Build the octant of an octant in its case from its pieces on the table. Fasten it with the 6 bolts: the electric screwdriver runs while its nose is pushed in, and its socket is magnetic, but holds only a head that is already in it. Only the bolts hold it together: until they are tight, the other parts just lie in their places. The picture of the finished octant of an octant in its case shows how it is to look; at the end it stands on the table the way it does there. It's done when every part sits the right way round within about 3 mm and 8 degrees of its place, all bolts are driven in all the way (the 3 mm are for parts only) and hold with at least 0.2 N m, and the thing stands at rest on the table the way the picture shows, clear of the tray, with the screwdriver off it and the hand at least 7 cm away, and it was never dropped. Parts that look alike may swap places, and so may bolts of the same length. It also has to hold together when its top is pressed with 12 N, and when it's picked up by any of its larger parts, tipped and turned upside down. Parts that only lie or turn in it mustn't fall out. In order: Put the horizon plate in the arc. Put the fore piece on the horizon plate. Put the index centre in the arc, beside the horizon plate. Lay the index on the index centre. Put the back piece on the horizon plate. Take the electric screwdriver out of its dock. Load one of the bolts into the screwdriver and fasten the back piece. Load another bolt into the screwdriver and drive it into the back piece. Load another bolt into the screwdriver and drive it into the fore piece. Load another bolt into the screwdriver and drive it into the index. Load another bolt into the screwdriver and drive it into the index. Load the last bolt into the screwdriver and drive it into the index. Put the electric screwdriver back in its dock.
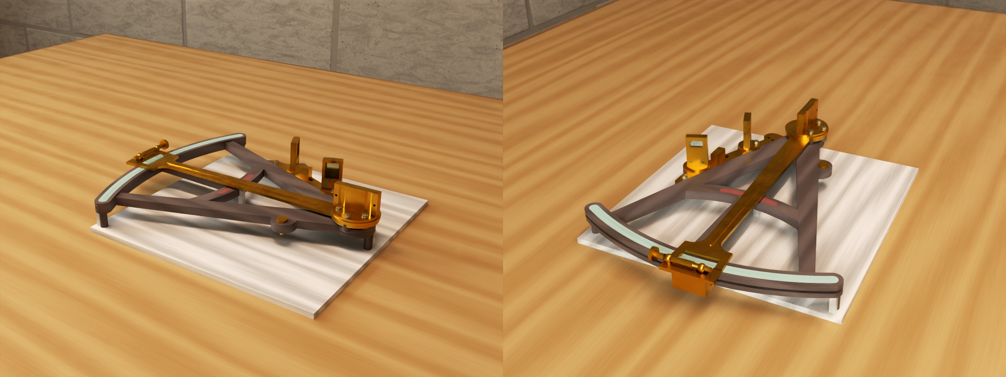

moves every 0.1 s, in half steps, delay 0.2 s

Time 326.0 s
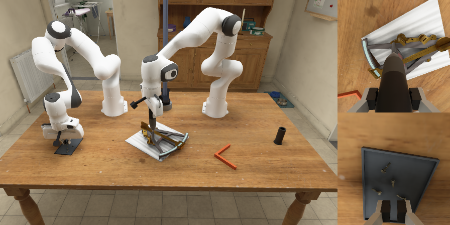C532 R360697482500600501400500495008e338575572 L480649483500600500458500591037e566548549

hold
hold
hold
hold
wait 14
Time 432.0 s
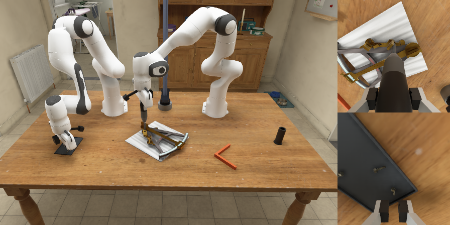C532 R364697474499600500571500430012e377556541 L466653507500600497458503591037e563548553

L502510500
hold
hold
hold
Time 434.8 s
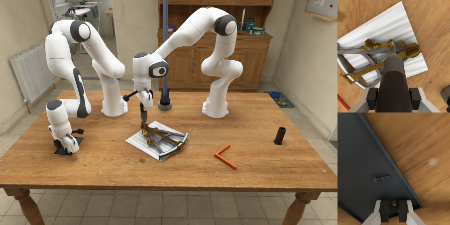C532 R364704474500600500579500439012e374560537 L466653507500600497458503591037e562548553

R500502500
hold
hold
hold
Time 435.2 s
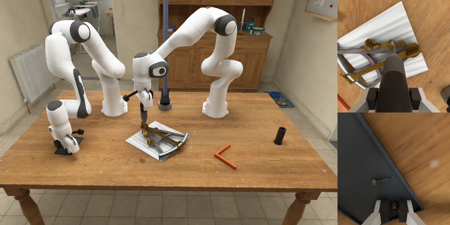C532 R364704474500600500579500439012e374560536 L466653507500600497458503591037e562548553

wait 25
R500502500
hold
hold
hold
R500500500500500500495
hold
hold
hold
hold
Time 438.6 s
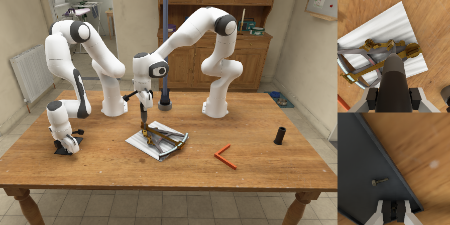C532 R364705474500600500579500438007e374560536 L466653507500600497458503591037e562548553

R500502500500500500497
hold
hold
hold
hold
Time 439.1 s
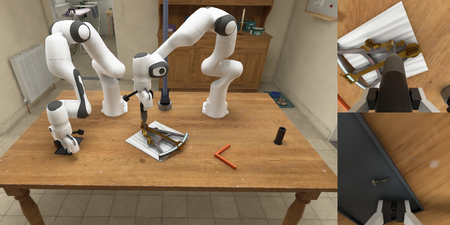C532 R364705474500600500579500439006e374560536 L466653507500600497458503591037e562548553

hold
R500494502
R502482506
R502478510
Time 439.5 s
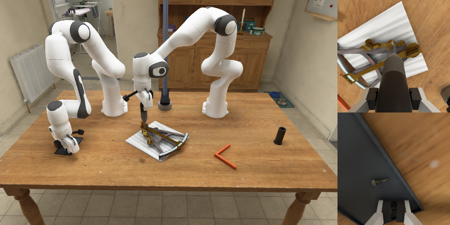C532 R364705474500600500579500439006e374560536 L466653507500600497458503591037e562548553

R503492512
R501506512
R502512508
R500510502
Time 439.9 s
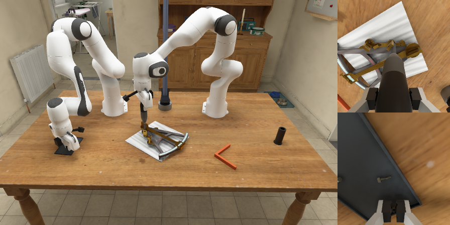C532 R364702476499600500579500438006e376558539 L466653507500600497458503591037e562548553

R500508500
R500506498
R500504500
R500504500
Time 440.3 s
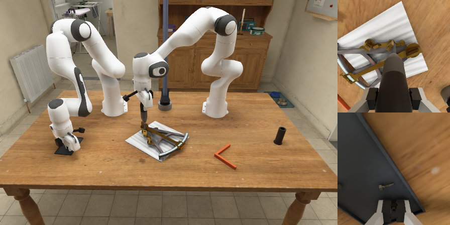C532 R364704477500600500579500439006e375559538 L466653507500600497458503591037e562548553

hold
hold
hold
hold
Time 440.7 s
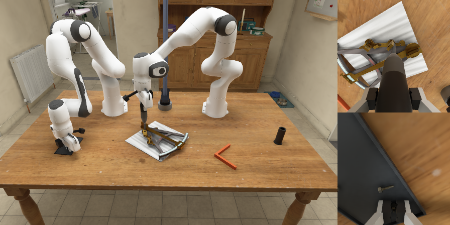C532 R364705477500600500579500439006e375560537 L466653507500600497458503591037e562548553

hold
hold
hold
R500500500500500500505
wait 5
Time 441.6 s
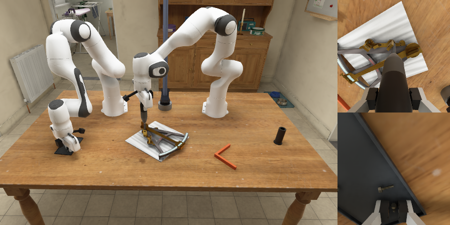C532 R364704477500600500579500439011e375560537 L466653507500600497458503591037e562548553

R500498500
R500480500
R500462500500500500503
R492462490
R485478481500500500497
R487490483
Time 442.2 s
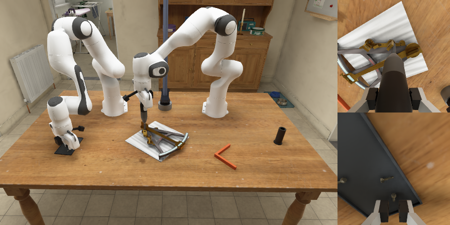C532 R364699477499600500579500439014e376557540 L466653507500600497458503591037e562548553

hold
R500500498
hold
hold
hold
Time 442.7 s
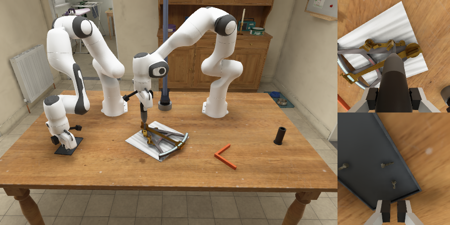C532 R362697474499600500579500438008e376556541 L466653507500600497458503591037e562548553

hold
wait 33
R500512500500498500500
R500528498500494500500
R500534498500494500500
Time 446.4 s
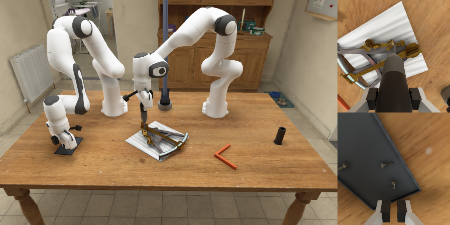C532 R362697474499600499579500439008e376556541 L466653507500600497458503591037e562548553

R498524500500496500500
R498512500
R498508502
R500506500
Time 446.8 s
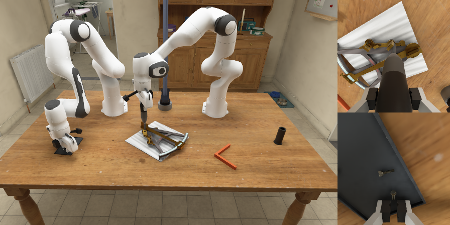C532 R362703474500600500581500441008e374560537 L466653507500600497458503591037e562548553

R500506500
hold
R500502500
hold
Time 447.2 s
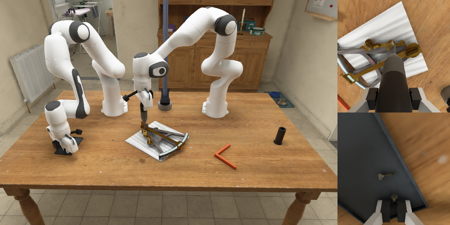C532 R362704474500600500581500441008e374561536 L466653507500600497458503591037e562548553

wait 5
R500500500500500500492
hold
hold
hold
hold
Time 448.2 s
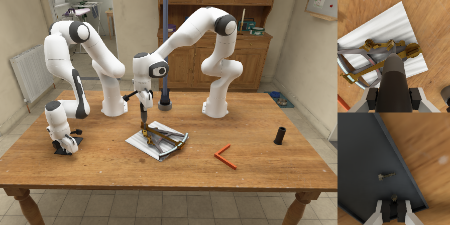C532 R362705474500600500581500441003e374561536 L466653507500600497458503591037e562548553

hold
hold
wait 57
R500496500
R500478500
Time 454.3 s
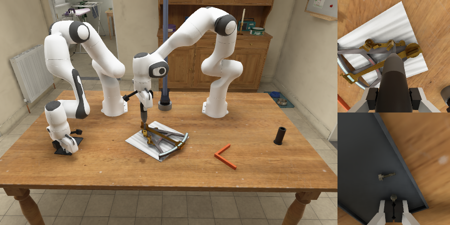C532 R362705474500600500581500441002e374561536 L466653507500600497458503591037e562548553

R504458500502502498500
R526440499511504488500
R554436503521508477500 L502508500
R578448506530510467500 L502500500
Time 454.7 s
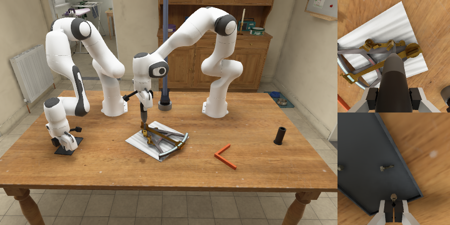C532 R363699474501600501580500441002e375558539 L466653507500600497458503591037e562548553

R594466509538512460500e494500504 L502492500
R600476509540514456500 L502486502
R602474507540514454500 L502480502
R602474507540514454500 L502456502
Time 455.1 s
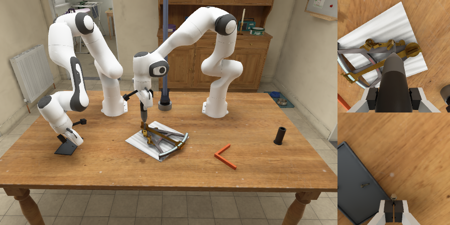C532 R379689475525595521575495434002e377554545 L466652507499600497458503591037e563548553

R602472507540514454500 L500438500500498500500
R600472507540516454500 L485424489500492500500
R598474509540516454500e458546468 L467420472500484498500
R598476509540514454500 L446432455502474500500
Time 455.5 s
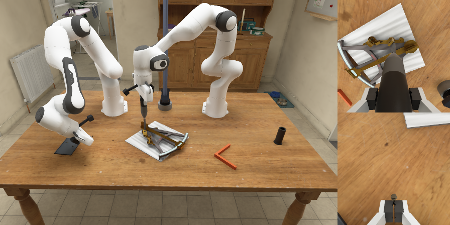C532 R401683477555573540565493424002e373558540 L466643507499600496457503590037e564545559

R594476509538514454500 L435448445502470500500
R588478506536514458500 L429460440504468500500
R576482504532514463500 L427458440502468502500
R556486501523510473500 L429456442502466502500
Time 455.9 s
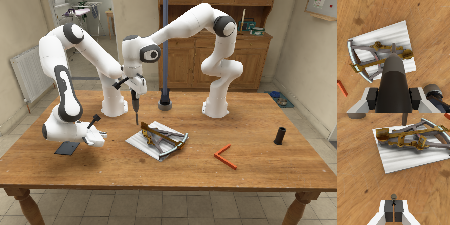C532 R420678479577540549555496417002e366567534 L455630497500600497441502580037e561549552

R536492500515506481500e479532487 L431456445500468502500
R518496501 L431460445500468500500
L433468447500470500500
L450500462500478502500
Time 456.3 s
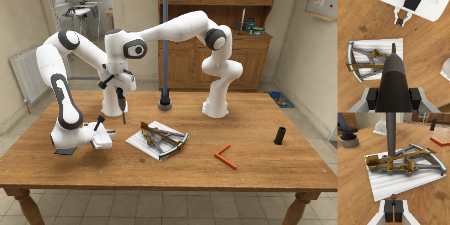C532 R431675479585518549550500413002e361575529 L440621485500600499423501564037e550560539

L469528478500488502500
L485528489
hold
hold
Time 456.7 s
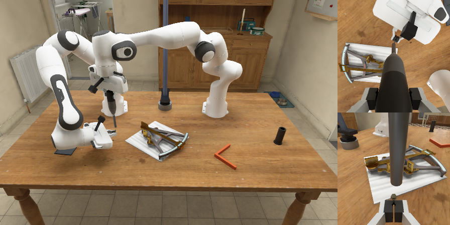C532 R431675479585518549550500413002e361576529 L431623478500600500414500552037e538573534

hold
hold
hold
hold
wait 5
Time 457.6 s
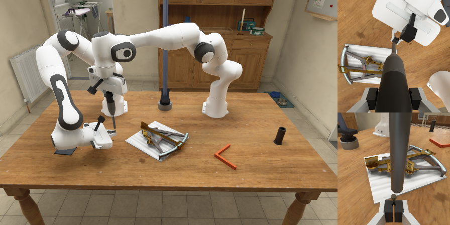C532 R431675479585518549550500413002e360576529 L431623478500600499415500552037e537574533

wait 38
L500502502
L502508504502500500500
L502512504
L502510502
L500508502
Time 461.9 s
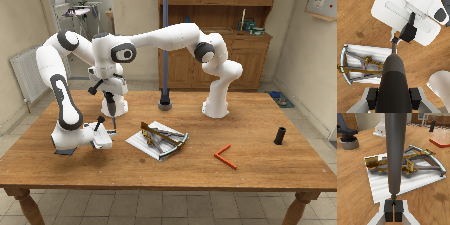C532 R431675479585518549550500413002e361576529 L431625478500600500415500552037e538574533

L500506500
L500506500
L500504500
hold
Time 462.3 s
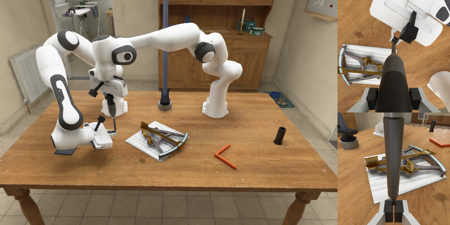C532 R431675479585518549550500413002e361576529 L431627479500600500415500552037e538573533

hold
L500502500
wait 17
L498502500
L496502500
L496500498
L498500498
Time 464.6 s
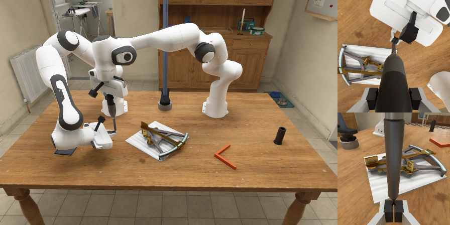C532 R431676479585518549550500413002e361576529 L431627479500600500415500552037e538574533

L502500498
hold
L502500500
L502502504
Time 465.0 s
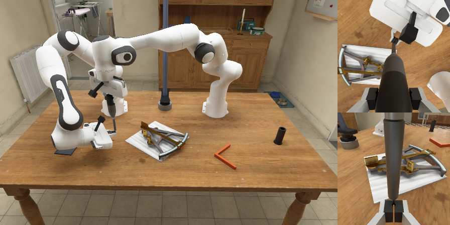C532 R431676479585518549550500413002e361576529 L431627478500600501415500552037e537574533

L500500504
hold
L498500502
L496500500
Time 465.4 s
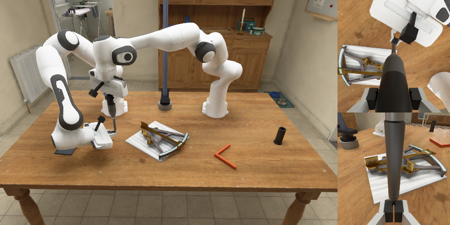C532 R431676479585518549550500413002e361576529 L431627479500600500415500552037e538573533

L496500498
L498500496
R500498498
hold
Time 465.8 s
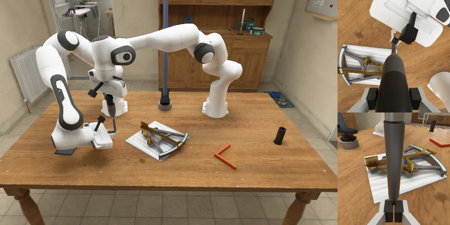C532 R431676479585518549550500413002e361576529 L430627478500600500415500552037e537574533

L502500502
hold
hold
hold
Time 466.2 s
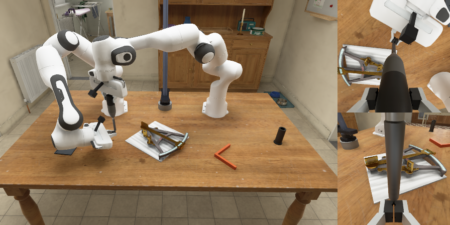C532 R431676479585518549550500413002e361576529 L431627478500600500415500552037e537574533

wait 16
L498500500502512500500
L498500500502524500500
L498500502500538500500
L498500502500550502500
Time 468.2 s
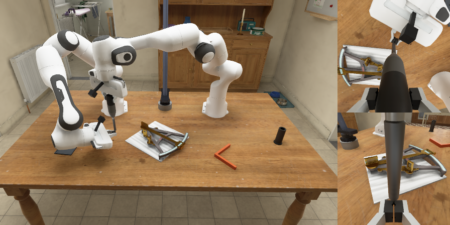C532 R431675479585518549550500413002e361576529 L431627478500600500416500555037e537574533

L500500500502558502500
L500502500502560500500
L498500500502560500500
L498500502502560500500
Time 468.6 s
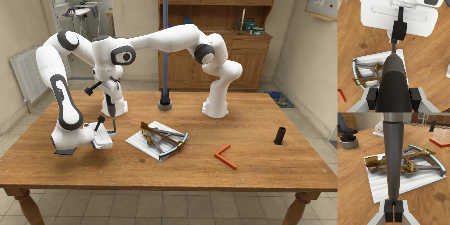C532 R431675479585518549550500413002e361576529 L430627478500600500441500580037e538575532

L500498502502558502500
L500498502500558502500
L500496502500560500500
L500496500502560500500
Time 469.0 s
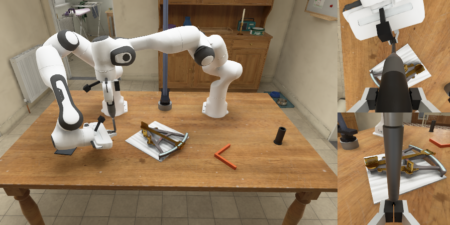C532 R431675479585518549550500413001e361576529 L430627479500600500481500598037e538576531

R500500500502500500500 L500496500502554500500
L498498502502542500500
L498496502500514500500
L500496502500488500500
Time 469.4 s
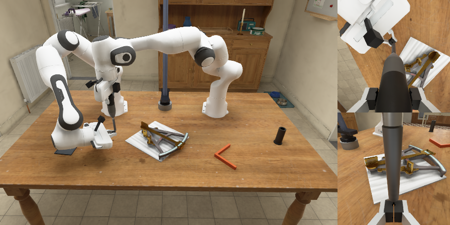C532 R431675479585518549550500413001e361576529 L430627479500600500525500597037e538576530

L500496502500480500500
L500494500502486500500e502504494
R500500500
hold
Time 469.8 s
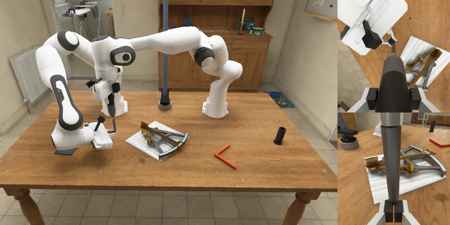C532 R431675479585518549550501413002e360576529 L430627479501600500525500597037e538576530

hold
hold
hold
hold
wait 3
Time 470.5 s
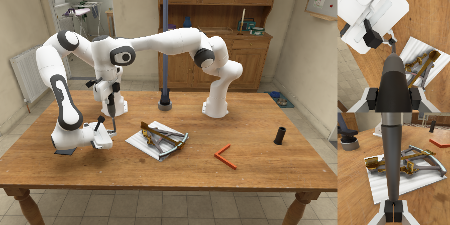C532 R431675479585518549550500413001e361576529 L430627479501600500523500597037e538577529

hold
hold
hold
hold
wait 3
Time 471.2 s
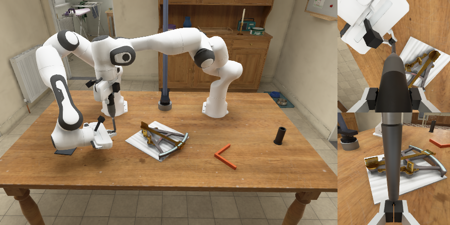C532 R431675479585518549550500413001e360576529 L430627479501600500523499597037e538577529

hold
hold
hold
hold
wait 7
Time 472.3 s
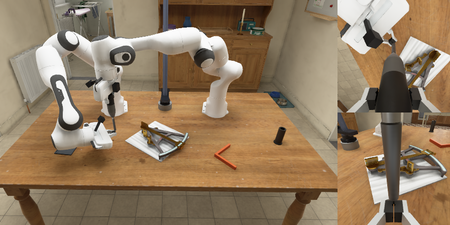C532 R431675479585518549550500413001e360576529 L430627479501600500523500597037e538577529

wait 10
L500498502500496500500
L500500500500482500500
L500500500502472500500
L500502500502490500500
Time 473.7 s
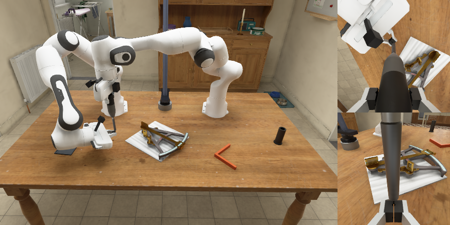C532 R431675479585518549550500413001e361576529 L430627479501600500520500598037e538577530

L500502502500516500500
L500500502500518500500
R500500500500500500521
L500500500
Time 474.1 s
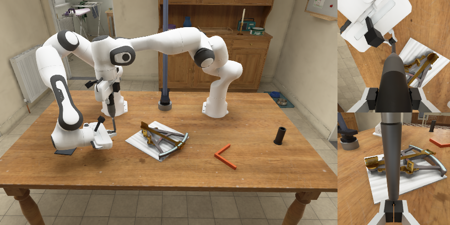C532 R431675479585518549550500413001e360577529 L430627479501600500518500598037e538577530

hold
hold
L500498500500502500500
hold
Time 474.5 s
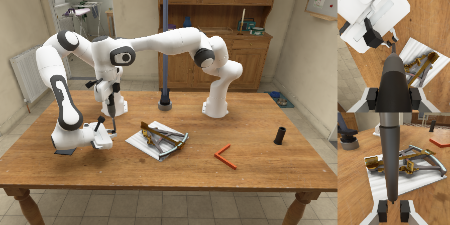C532 R431675479585518549550500413022e360577529 L430628479501600500519499598037e538577530

hold
hold
R498498498
R483494489 L500496500
R463492480498502502503 L502496502
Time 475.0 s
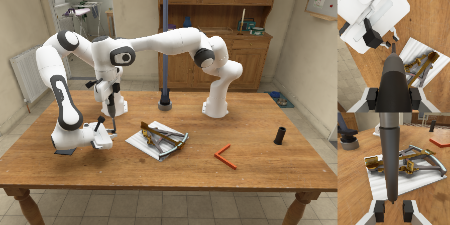C532 R431675479585518549550500413022e360577529 L430628479501600500520499598037e538577529

R435494479497506514500 L513492517500494500500
R414500488495512528500 L526490533500486502500
R408508504494518542496 L543496556500478502500
R411516518492520550493 L559510573500472500500
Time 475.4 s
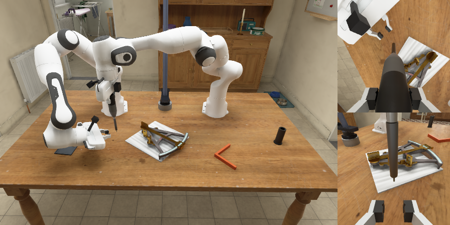C532 R421674475585524546547502412025e360575531 L432627481501600500516500599037e540575530

R415518524491522556500e549424558 L566518581500470500500
R413518526491522558500 L566518583500468500500
R413518526489522556500 L568518583502468498500
R413516524489522556497 L568518583502468498500
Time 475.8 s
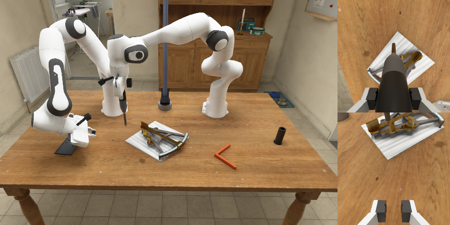C532 R402678479577556531530512405018e367561541 L443630496499600499496501600037e553560537

R411516524491522558507 L568516583500468500500
R409516524491522560500 L564516581500470500500
R409516526491522558500 L557520573500472498500
R411518528491522558497 L547528560500476498500
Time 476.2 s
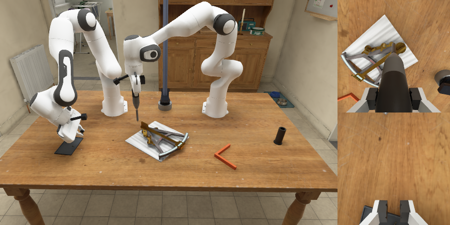C532 R383681484553583515508513401015e379550551 L457634514499600500472500596037e563547555

R411520528491522558500 L532534540500486498500
R415524524491520556500 L519538521500494498500
R435544519494516544500 L510536506
R463564512495510528500 L502528502
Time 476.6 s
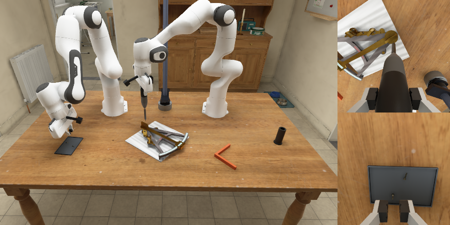C532 R363685489517598504487506401012e386546556 L466641525500600499459500591037e566543572

R486564507497504514500 L500516500
R496544504
R502522500
hold
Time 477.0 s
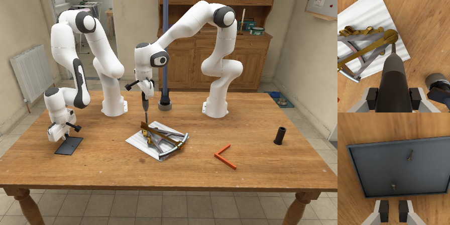C532 R356696492500600500480500402012e380551549 L467646525500600500458500591037e565543569

R502502500
hold
hold
R500500500
hold
